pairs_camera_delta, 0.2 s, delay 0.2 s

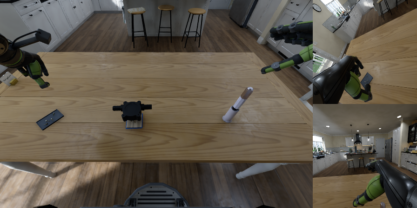R 296 -139 324, -56 -6 83, 36 -92 17, 96, tips 15 -12 123, 21 106 124, 4 106 126, -12 107 122, -27 103 103. L -400 -86 467, -1 64 77, 50 67 -56, 34, tips 15 -13 109, 15 -80 110, 6 -44 74, -10 -40 66, -21 -39 59. Base. Head 0 50. Camera 589, 0 -64 -77

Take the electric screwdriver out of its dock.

R: position x=+63 y=+45 z=+25 rotation rx=+4.1 ry=-9.1 rz=+8.8 thumb thumb_x=+0 thumb_y=+0 thumb_z=+0 index index_x=+0 index_y=+0 index_z=+0 middle middle_x=+0 middle_y=+0 middle_z=+0 ring ring_x=+0 ring_y=-1 ring_z=+0 little little_x=+0 little_y=+0 little_z=+0 | L: position x=-1 y=+0 z=+0 grip=+1 thumb thumb_x=+0 thumb_y=+1 thumb_z=+0 index index_x=+0 index_y=+0 index_z=+0 middle middle_x=+0 middle_y=+0 middle_z=+0 ring ring_x=+0 ring_y=+0 ring_z=-1 little little_x=+0 little_y=-1 little_z=+0 | base forward=+0 left=+0 turn_left=+0.0
